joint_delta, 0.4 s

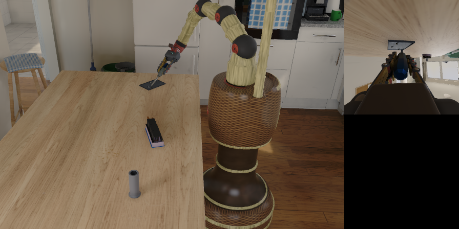R joints 61 58 21 64 49 87 30, 492 -394 69, 42 80 -43, -89 46 0, 29. Torso joints 204. Base. Camera 330 1735 944, 4 -87 -49, -100 -5 1

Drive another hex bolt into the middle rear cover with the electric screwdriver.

R506541492469516536496486 B500500500
